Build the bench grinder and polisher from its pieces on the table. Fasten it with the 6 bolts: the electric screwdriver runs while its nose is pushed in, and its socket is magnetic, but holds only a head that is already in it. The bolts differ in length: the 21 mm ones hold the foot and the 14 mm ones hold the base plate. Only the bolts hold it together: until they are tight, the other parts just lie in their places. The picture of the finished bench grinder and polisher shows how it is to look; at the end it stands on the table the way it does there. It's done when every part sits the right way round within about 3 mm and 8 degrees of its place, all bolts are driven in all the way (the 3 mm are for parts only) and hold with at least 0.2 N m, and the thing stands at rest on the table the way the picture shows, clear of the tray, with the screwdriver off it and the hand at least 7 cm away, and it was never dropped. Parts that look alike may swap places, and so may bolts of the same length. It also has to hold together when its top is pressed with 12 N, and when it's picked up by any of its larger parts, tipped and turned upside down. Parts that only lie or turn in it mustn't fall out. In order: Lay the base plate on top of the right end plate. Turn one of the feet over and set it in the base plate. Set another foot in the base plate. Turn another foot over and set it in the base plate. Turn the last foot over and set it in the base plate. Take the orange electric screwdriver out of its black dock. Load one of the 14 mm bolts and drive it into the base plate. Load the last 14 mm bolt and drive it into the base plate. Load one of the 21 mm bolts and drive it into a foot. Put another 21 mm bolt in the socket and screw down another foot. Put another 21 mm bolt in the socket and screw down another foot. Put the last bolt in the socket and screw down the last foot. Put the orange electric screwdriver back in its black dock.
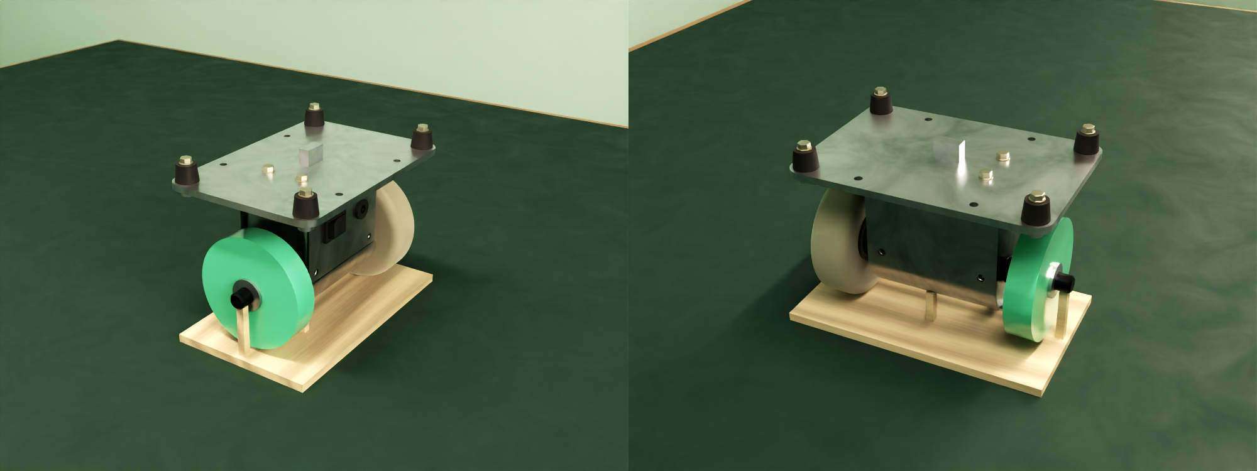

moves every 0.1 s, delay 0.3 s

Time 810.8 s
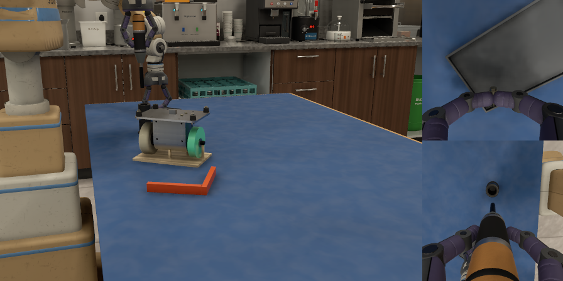C516 R443523613501600501401501484029t500477646i500523646e438435561 L448588671502600499584499554000t500508630i500494630e409482688

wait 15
L499497499
L499493500
L497484500500499500500
L493476500500495500500
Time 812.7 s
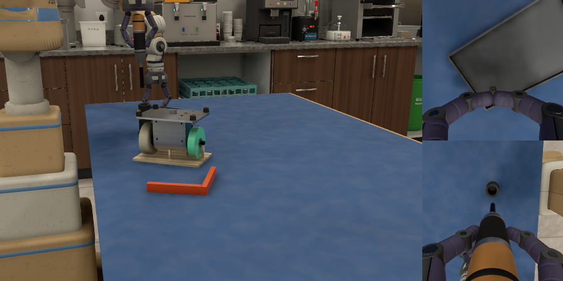C516 R443523613501600501401501484029t500477646i500523646e438435561 L448588671502600499584499554000t500508630i500494631e410482688

L485470500500486500500
L476469501500476500500
L466471503500467500500
L460476504500461501500e481491530
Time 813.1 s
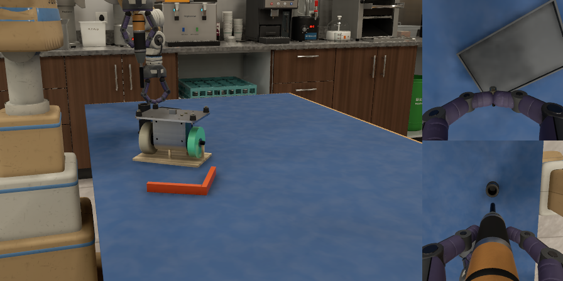C516 R443523613501600501401501484029t500477646i500523646e438435561 L446581671502600499581499558000t500508630i500494631e409478692

L462483504498460501500
L468489500495461500500
L480494492490464499500
L491497484486468498500
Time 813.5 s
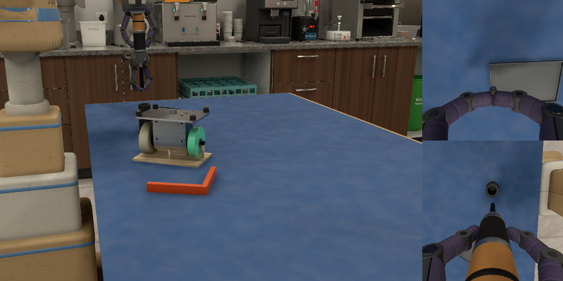C516 R443524613501600501401501484029t500477646i500523646e438435560 L431570672504600499544499590000t500508630i500494631e402472705

L500499478482471497500e480512517
L504500476480472497500
L505500475479474499500
L505499474477474500500
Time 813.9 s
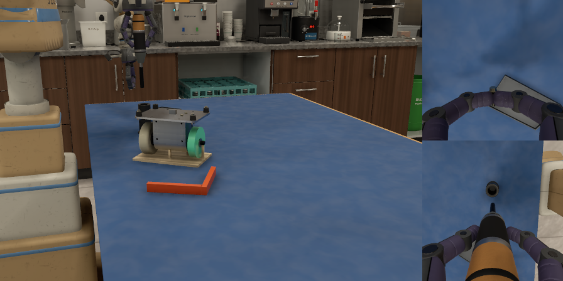C516 R443523613501600501401501484029t500477646i500523646e438435560 L424568668509599486494514599000t500508630i500494631e392475715

L506500475476475501500
L506501476476476502500
L507501476475477504500i500510493
L507501475474478506500
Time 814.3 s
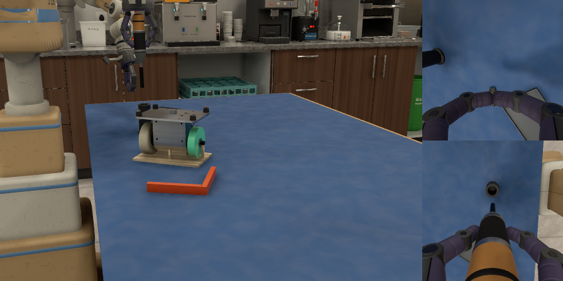C516 R443523613501600501401501484029t500477646i500523646e438435560 L426568656521590462458543580000t500508630i500494631e383482721

L507502475473479507500
L507502475473481508500
L507501475473483509500e491524492
L507500474471484511500t500495497
